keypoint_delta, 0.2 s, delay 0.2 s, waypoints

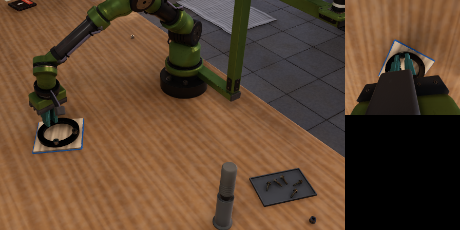R -375 765 917, -17 97 17, 70 0 71, 15. Camera 802, 0 63 78, 100 0 0

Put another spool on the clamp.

R500500501493499491507500505
